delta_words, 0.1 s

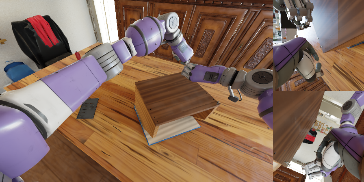R 230 275 410, -14 23 96, -99 0 -14, 0, tips 18 40 106, 19 53 108, 7 43 70, -10 41 62. L 232 300 514, 29 75 60, -69 -28 67, 2, tips 18 -34 106, 18 -59 108, 6 -43 74, -10 -40 66. Base. Head 28 46. Camera 555, 0 72 70, 100 0 0

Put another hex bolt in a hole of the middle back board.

R left 1t500501499i500498499m500500499r500500500 L left 1 tipaway 0 open 1m500500499r500500500 B498478492
